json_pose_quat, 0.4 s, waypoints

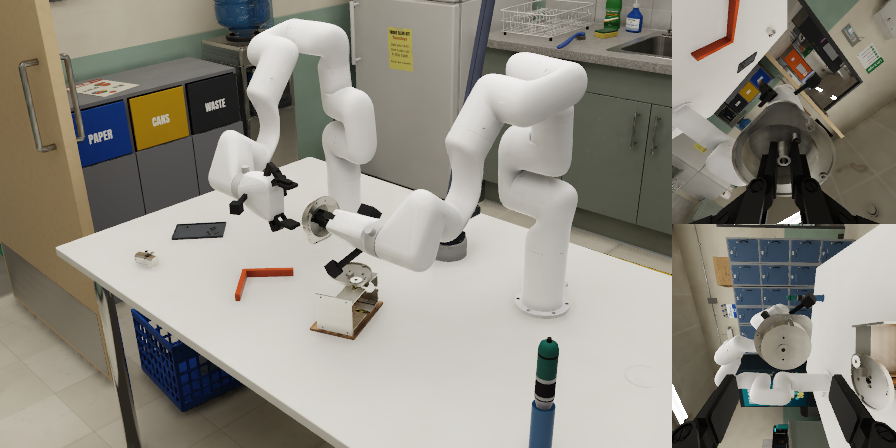R 450 -89 264, 0 100 -1, 1 -1 -100, 89. L 452 33 266, 0 -100 -4, 72 -3 70, 13. Camera 1446 1161 953, -61 -67 -42, -73 69 -5
{"right": {"position": [0.450, -0.089, 0.264], "rotation": [0.703, -0.711, -0.003, -0.004], "gripper": 0.089}, "left": {"position": [0.452, 0.033, 0.266], "rotation": [0.638, 0.664, 0.281, -0.270], "gripper": 0.013}}

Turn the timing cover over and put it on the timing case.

{"right": {"position": [0.450, -0.074, 0.265], "rotation": [0.706, -0.709, -0.001, -0.001]}, "left": {"position": [0.450, 0.027, 0.269], "rotation": [0.651, 0.655, 0.273, -0.271], "gripper": 0.000}}
